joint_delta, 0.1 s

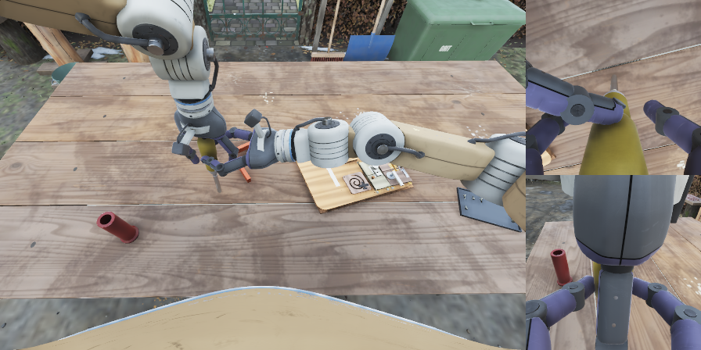R joints 62 23 -80 105 -20 -10 156, 386 107 232, 19 93 -31, 98 -20 0, 27, tips 0 -23 145, 0 21 146. L joints 119 5 -120 96 -62 26 78, 385 114 195, -3 2 -100, 19 98 2, 58, tips 0 37 146, 0 -37 146. Torso joints 497. Base. Head 0 57. Camera 92 0 593, 54 0 -84, 0 -100 0

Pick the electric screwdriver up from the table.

R500500500500500500500486t500531486i500456473 L500500499499500500498491t500495500i500505500 B500500500
